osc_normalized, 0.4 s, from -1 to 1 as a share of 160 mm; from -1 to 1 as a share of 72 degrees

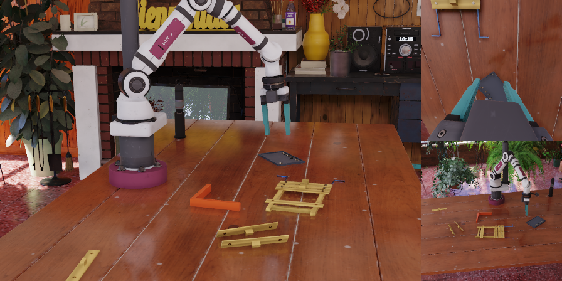R 390 213 115, 9 3 -100, -98 17 -9, 55. Camera 556 -1611 514, -20 95 -23, 98 20 -1

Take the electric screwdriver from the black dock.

[-0.252, 0.522, 0.152, -0.019, -0.043, 0.483, -0.38]
